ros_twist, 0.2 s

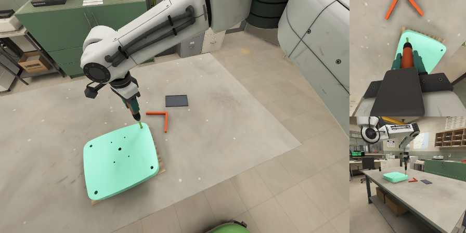R 843 229 994, -1 1 -100, -86 -51 0, 30. Base. Head -20 56. Camera 509 171 1364, 52 -19 -83, -34 -94 0

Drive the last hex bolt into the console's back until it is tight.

twist: {linear: {x: 0.003, y: 0.005, z: -0.002}, angular: {x: 0.00, y: 0.00, z: 0.00}}
gripper: {position: 0.001}
cmd_vel: {linear: {x: 0.000, y: 0.000}, angular: {z: 0.00}}
head: {pan: 0.00, tilt: 0.00}
